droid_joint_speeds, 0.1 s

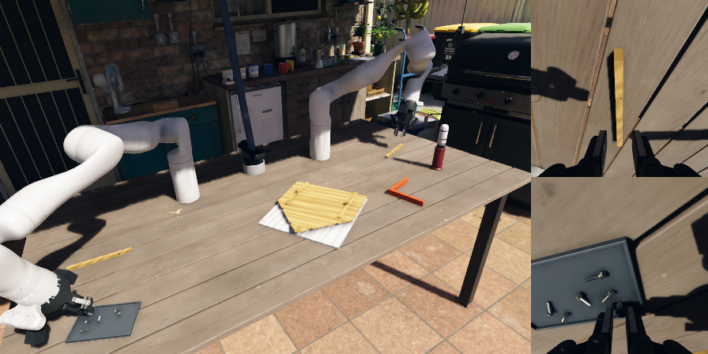R joints -37 76 21 29 -18 103 8, 493 -712 36, -34 28 -90, -64 -77 0, 13. L joints -40 61 71 96 -54 94 17, 212 691 90, 13 -40 -91, 95 31 0, 26. Camera 1196 -535 641, -80 39 -46, 47 88 -7

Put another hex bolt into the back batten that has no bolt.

[0.00, 0.03, 0.00, -0.01, 0.00, -0.02, 0.00, 0.85, 0.00, 0.00, 0.00, 0.00, 0.00, 0.00, 0.00, 0.70]
